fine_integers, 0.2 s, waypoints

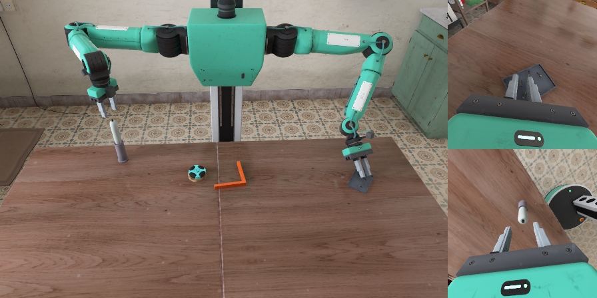R 370 -469 267, -1 0 -100, -90 43 0, 48. L 489 578 30, 75 26 -61, 33 -94 0, 19. Base. Camera 1443 -4 989, -76 -1 -65, 0 100 0
36989,-46936,26673,16779,-26476,7,4835,48943,57825,2982,-26504,-4575,-13136,1927,0,0,0

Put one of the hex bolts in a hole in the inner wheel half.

36983,-46938,26675,16811,-26502,-73,4835,48805,57840,2152,-26410,-4796,-13073,1927,18,67,-8
